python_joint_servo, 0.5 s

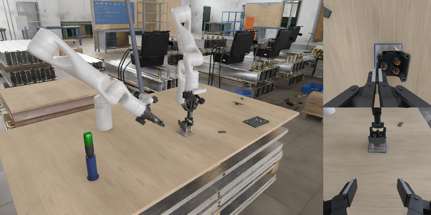R joints -56 56 -63 122 1 31 95, 403 -199 130, 0 74 -67, 100 0 0, 72. L joints 56 33 23 104 -16 45 -22, 405 43 112, 2 0 -100, -5 -100 0, 2. Camera 1218 -855 645, -71 59 -38, 64 77 1
right.servo_j([-0.985, 0.982, -1.105, 2.126, 0.014, 0.538, 1.656])
right.gripper.move(0.072)
left.servo_j([0.971, 0.572, 0.396, 1.816, -0.282, 0.793, -0.387])
left.gripper.move(0.002)

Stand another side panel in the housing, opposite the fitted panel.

left.servo_j([0.970, 0.575, 0.394, 1.816, -0.283, 0.788, -0.387])
left.gripper.move(0.000)
